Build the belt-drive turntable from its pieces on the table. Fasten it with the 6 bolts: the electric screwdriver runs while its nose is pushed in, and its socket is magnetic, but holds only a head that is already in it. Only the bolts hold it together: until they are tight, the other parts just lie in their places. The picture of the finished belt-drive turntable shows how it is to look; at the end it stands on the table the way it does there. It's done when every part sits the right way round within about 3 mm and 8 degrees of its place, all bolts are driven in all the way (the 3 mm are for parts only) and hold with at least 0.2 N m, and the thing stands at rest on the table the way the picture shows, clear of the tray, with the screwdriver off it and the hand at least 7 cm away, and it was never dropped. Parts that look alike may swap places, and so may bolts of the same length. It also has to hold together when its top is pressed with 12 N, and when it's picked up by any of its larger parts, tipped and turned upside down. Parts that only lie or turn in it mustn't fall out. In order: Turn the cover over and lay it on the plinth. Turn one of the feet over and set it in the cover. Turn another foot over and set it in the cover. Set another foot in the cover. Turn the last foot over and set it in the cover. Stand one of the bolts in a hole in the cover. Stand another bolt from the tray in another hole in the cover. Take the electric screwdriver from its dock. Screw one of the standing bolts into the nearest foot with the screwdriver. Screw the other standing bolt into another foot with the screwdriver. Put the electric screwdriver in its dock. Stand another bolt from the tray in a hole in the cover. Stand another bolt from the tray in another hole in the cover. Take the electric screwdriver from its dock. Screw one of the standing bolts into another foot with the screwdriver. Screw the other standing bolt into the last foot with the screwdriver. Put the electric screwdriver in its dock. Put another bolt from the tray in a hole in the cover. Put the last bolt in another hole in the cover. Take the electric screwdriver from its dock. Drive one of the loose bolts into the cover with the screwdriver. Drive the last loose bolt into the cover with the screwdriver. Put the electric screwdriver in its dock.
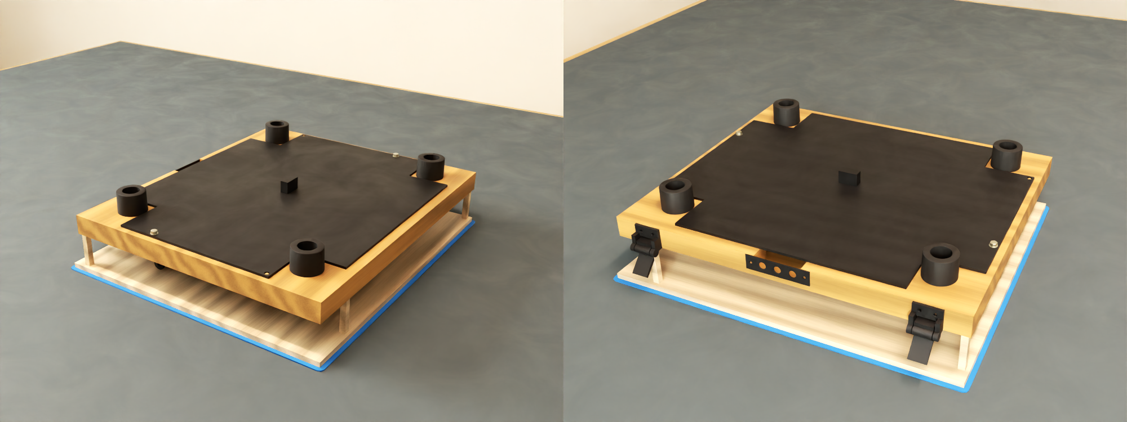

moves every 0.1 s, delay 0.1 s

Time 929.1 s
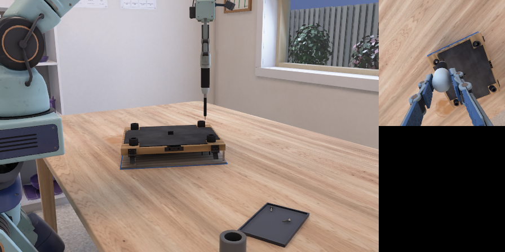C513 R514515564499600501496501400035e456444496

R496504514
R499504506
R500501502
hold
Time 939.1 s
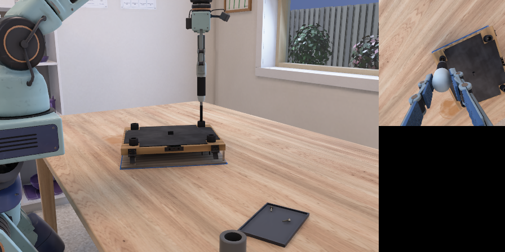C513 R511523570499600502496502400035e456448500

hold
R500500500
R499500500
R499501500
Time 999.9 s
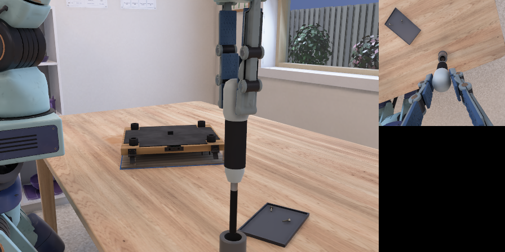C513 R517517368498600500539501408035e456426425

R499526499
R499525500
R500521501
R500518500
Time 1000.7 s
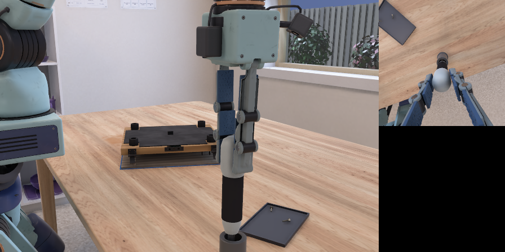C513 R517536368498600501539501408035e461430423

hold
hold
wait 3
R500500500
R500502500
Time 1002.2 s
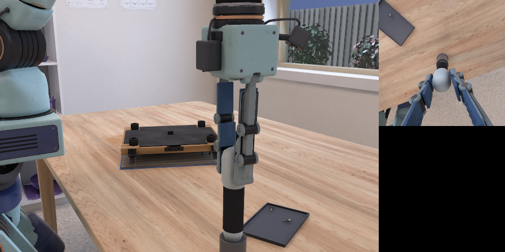C513 R517539368499600501539501408035e462431422

R499501500
R499501500
R500499500500500500500
R499499500
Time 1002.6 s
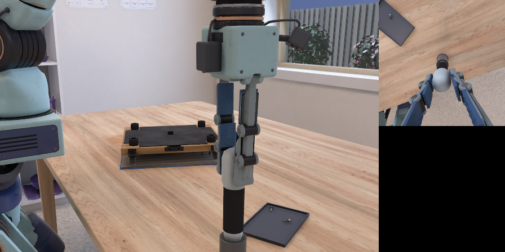C513 R517540368499600501539501408035e462431422

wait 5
R499499500500500501500
hold
R499498499
R499499499
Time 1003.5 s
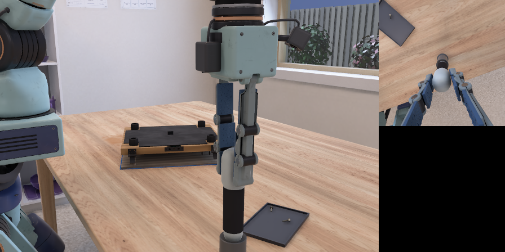C513 R517540368500600501539501408035e461431422

R500500500499500502500
R500502500
R499502500
R500499500500500500500
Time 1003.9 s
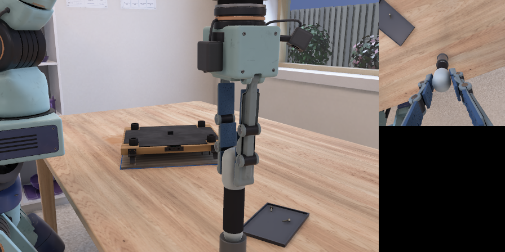C513 R517540368498600500539501408035e462431422

R499499499
hold
hold
hold
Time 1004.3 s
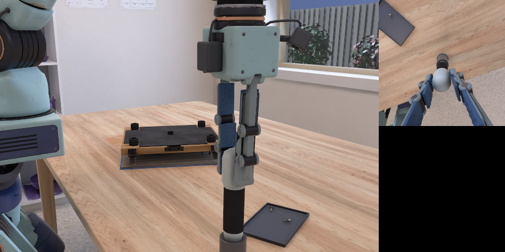C513 R517540368499600501539501408035e462431422

hold
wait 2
R499500500499500501518
hold
R500500500
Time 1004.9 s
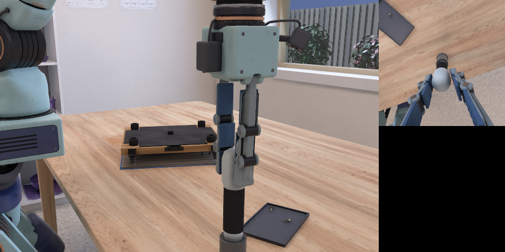C513 R517540368499600500539501408045e462431422

hold
hold
hold
hold
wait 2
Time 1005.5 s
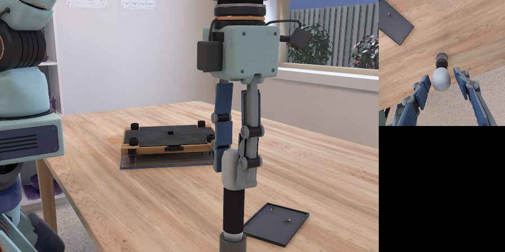C513 R517540368498600500539501408053e462431422

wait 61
R500497500
R500490501
R500482501
R501476501
R500475501
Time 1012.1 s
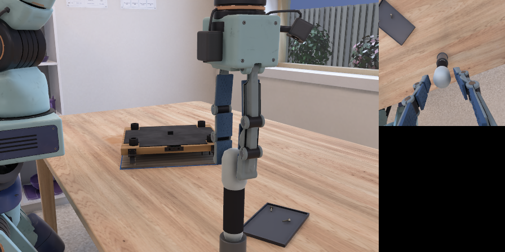C513 R517535368498600500539501408053e461430423

R499479502500501500500
R496485505500504500500
R493492510500508500500
R488498516500511500500
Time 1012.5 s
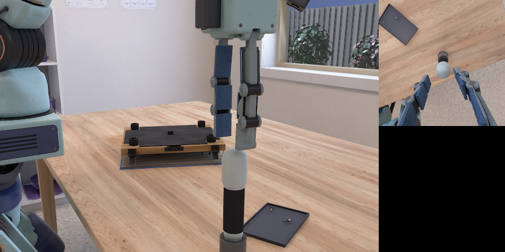C513 R516526369498600500537500407053e457427425

R484501523500515500500
R480503528500519501472
R478506532500522501500
R475508536500525500500
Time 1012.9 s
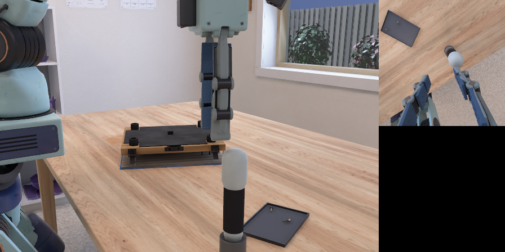C513 R509526379498600500515500401053e450421432

R471509541500527501500
R468510544500528501500
R469512542500528501500
R470513540500529501500
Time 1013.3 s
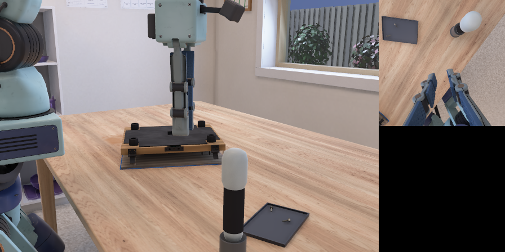C513 R498530396499600500475499403025e437415439

R475513537500529501500
R480513535501529501500
R484511533501529500500
R487510530500529500500
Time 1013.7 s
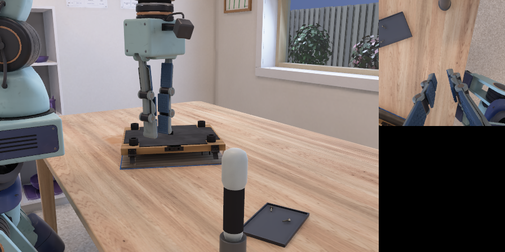C513 R487536413498600500436499423025e425412442

R491511527500529501500
R497513523501529501500
R502513521501529500500
R506512517500529500500
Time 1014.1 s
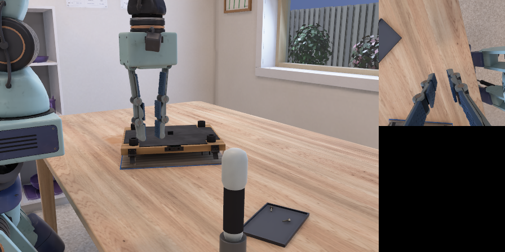C513 R483541425498600501409499458025e422411443

R510512514500529500500
R515512510500529500500
R520512507500529500500
R525512504500528500500
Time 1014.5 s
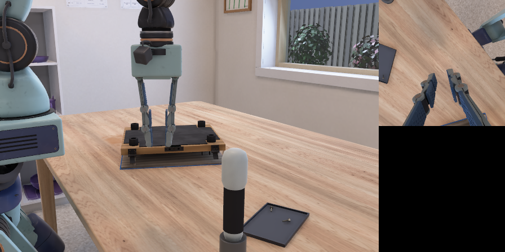C513 R487547431499600501400499500025e430413447

R531512500500528499500
R535511497500528499500
R540513494500529499500
R545514493500529500500
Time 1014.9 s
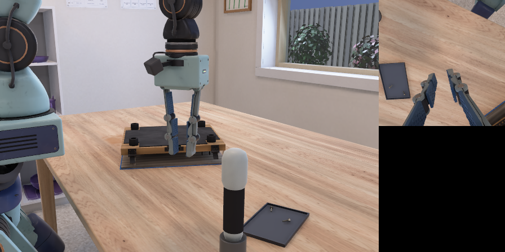C513 R500552431499600501409499542025e444418452

R549512491500528500500
R552511490499528499500
R550513489499527498500
R549516489500528498500
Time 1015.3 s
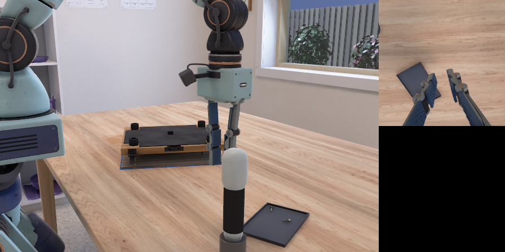C513 R521558427499600501436498577025e463430458

R546518488500527499500
R541520490500524499500
R534521492499520499500
R528522493499517499500
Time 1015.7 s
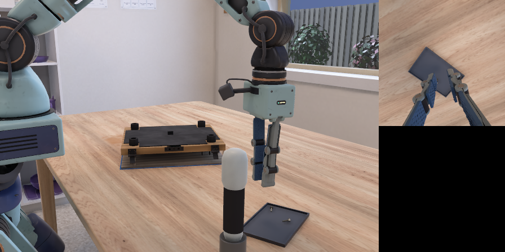C513 R540566423499600501471499596025e479446459

R521522495500513498500
R515523497500509498500
R509522498500506499500
R505518499500503499500
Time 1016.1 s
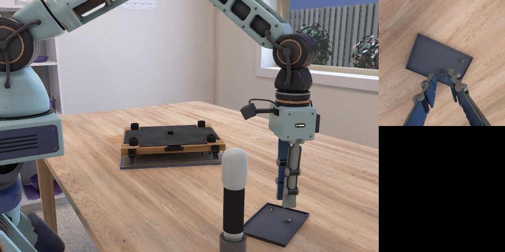C513 R550576420500600501492499600025e487458458

R502512499
R501507499
R500504500
hold
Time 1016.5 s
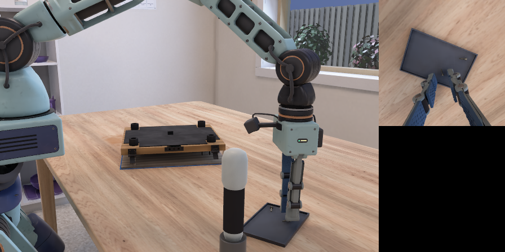C513 R552582420501600501495499600025e489462457

R499500500
hold
hold
hold
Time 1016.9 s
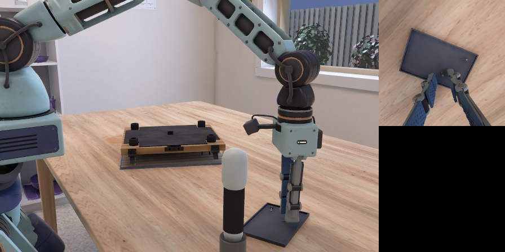C513 R551582420501600501495499600025e489462457

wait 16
R500500500500500500485
R500501500
R501503501
R501503501
R500502501
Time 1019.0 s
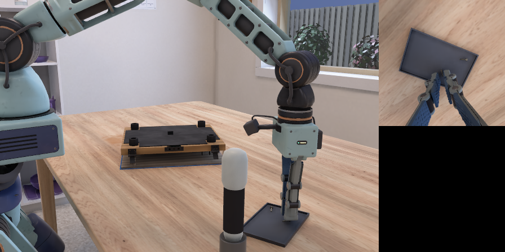C513 R552582420501600501495499600010e490463457

R500502500
R500503500
R501504499
R501503500
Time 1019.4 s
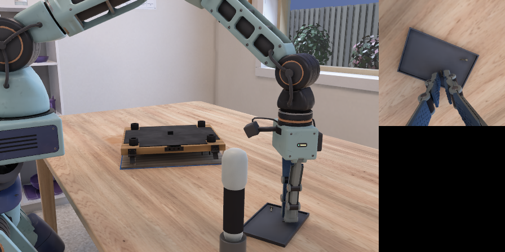C513 R552584420501600501495499600010e490463457

R500503500
hold
R499502500
hold
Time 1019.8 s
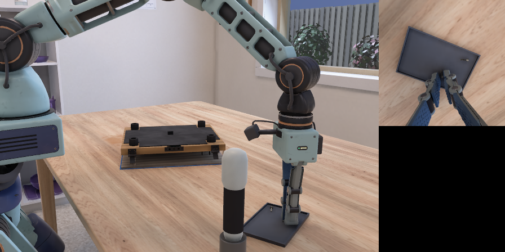C513 R552585420501600501495499600010e490464457

R500502501
hold
R500500500
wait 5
R500500501500500500495
R501500501500500500495
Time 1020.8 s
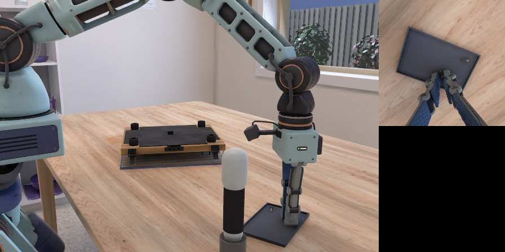C513 R552585420501600501495499600010e490464457

R501500500500500500495
hold
hold
hold
hold
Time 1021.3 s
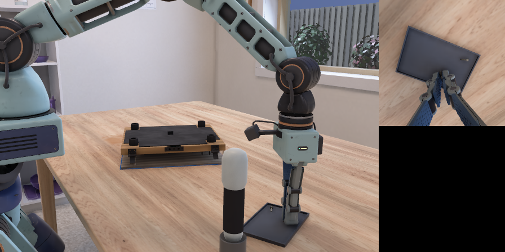C513 R552585420501600501495499600006e490464457

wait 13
R499499501
R497498503
R497499503
R498501502500500500507
R499502502
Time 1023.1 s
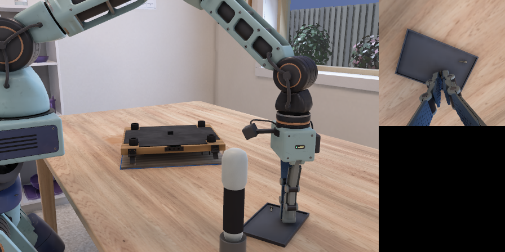C513 R551585421501600501495499600006e490463458

R500501501
R500501500
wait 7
R501500500
R502500500
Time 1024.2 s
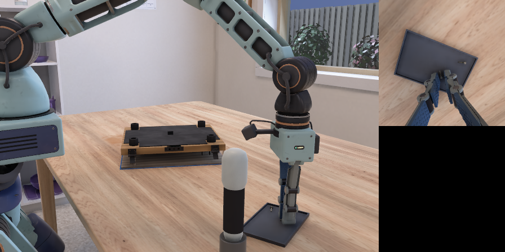C513 R551585421501600501495499600013e490463458

R504499500
R504499500
R498500500
hold
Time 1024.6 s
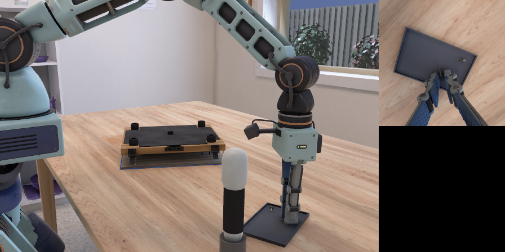C513 R552585422501600501495499600013e490464458

hold
hold
hold
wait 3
R500500500500500500487
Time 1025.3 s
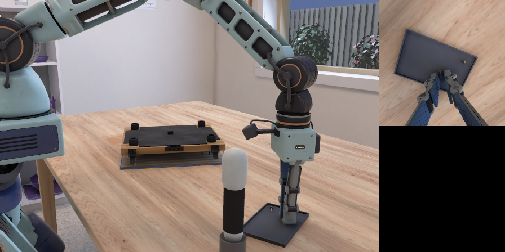C513 R551585422501600501495499600013e490464458

hold
hold
hold
hold
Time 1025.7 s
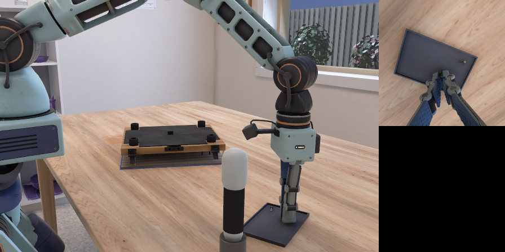C513 R551585422501600501495499600006e490464458

hold
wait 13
R500500500500500500515
R500500500500500500507
hold
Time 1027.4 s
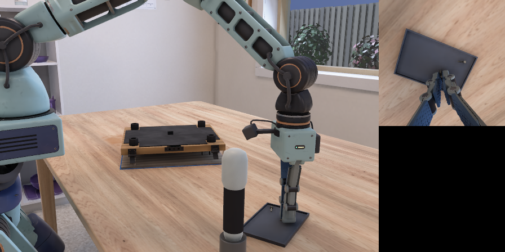C513 R551585422501600501495499600008e490464458

hold
hold
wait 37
R500498500500500500513
R500490499
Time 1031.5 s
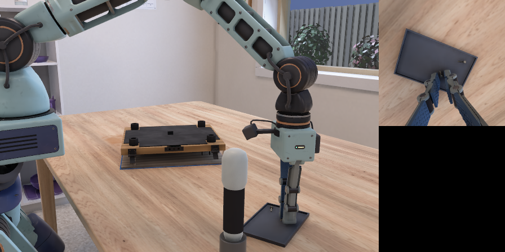C513 R551585422501600501495499600013e490464458

R500481499
R501471500
R501464500
R501459500
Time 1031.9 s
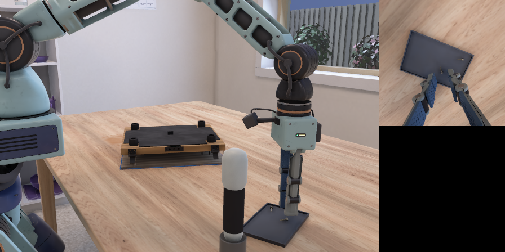C513 R551577421501600501495499600026e488459458

R500459500
R499462499
R499466499
R499473500
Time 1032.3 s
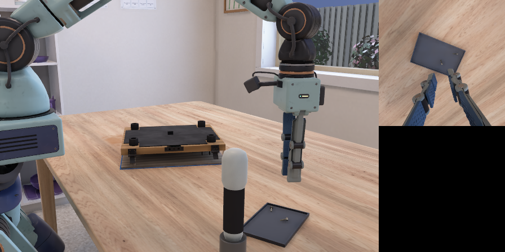C513 R551559421501600501495499600026e482450459

R500478501
R500482501499500501500
R500488501
R500494501
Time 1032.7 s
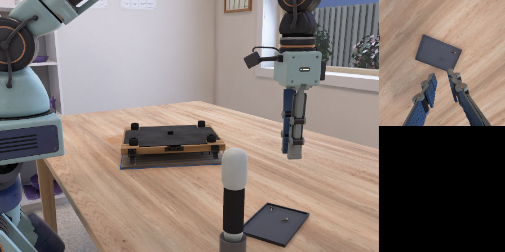C513 R551549421501600500495500600026e479446459

hold
hold
hold
hold
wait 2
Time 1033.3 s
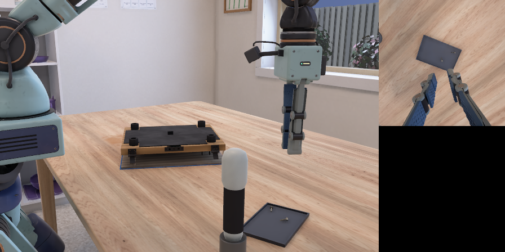C513 R551547421500600500495500600026e479446460

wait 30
R500503500
R501511499
R502520499500499500500
R502527500
R501533500500499500500
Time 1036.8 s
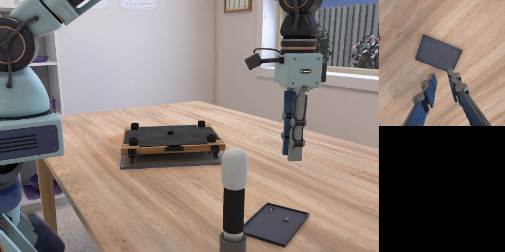C513 R552552421500600500494500600026e480448459

R500538500500498499500
R499539499
R500537499500499500500
R502531499500499500500
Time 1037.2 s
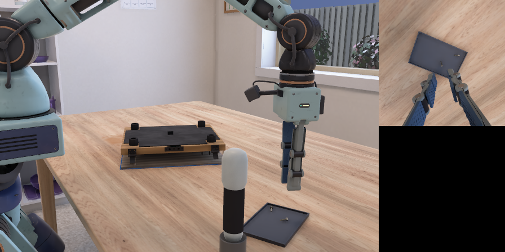C513 R552568421501600500492500600026e485455459

R502524500
R501519501500499499500
R500515501
R500510500
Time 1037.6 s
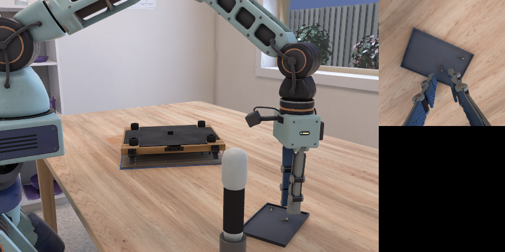C513 R552579421500600500491500600026e489461458

R500505500
hold
hold
hold
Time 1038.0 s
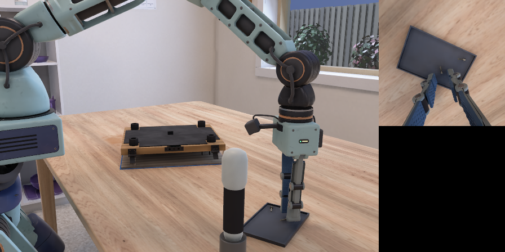C513 R552582421501600500491500600026e490463458

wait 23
R500500500500500500485
R500501501
R500502501
R501502501
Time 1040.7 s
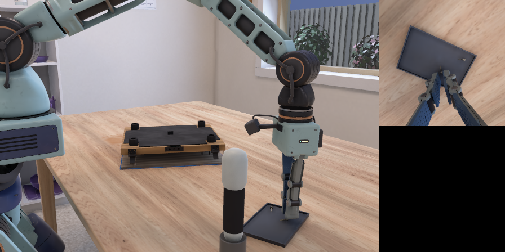C513 R552582421501600500491500600012e489463458

R501502501
R500503500
R500504500
R500504500
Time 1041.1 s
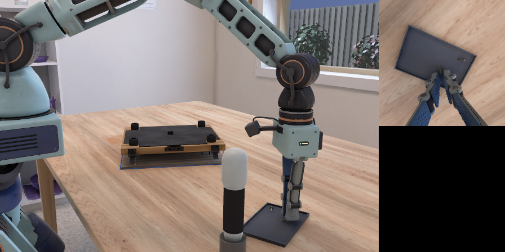C513 R552584422501600500491500600011e490463458

hold
R500501500
R500501500
R500502500
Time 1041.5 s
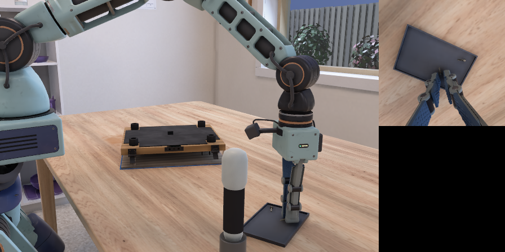C513 R553585422501600500491500600011e490464458

R500502500
hold
R501502500
hold
R500500500
hold
